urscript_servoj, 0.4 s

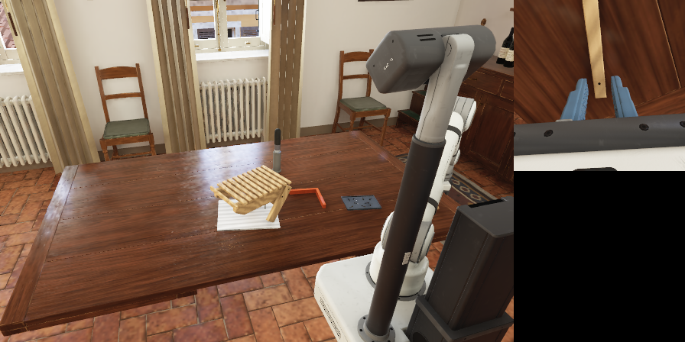R joints 51 47 92 0 41 -118, 428 -461 31, 0 0 -100, 92 -40 0, 28. Torso joints 455. Base. Camera -505 575 874, 83 -23 -50, -27 -96 0
servoj([0.8978, 0.8213, 1.6077, 0.0006, 0.7102, -2.0638])
rq_move(190)
set_torso([0.455])
set_base([0.000, 0.000, 0.0000])

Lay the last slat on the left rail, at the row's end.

servoj([0.8858, 0.8140, 1.6247, 0.0025, 0.7021, -2.0535])
set_base([0.000, 0.000, -0.0001])
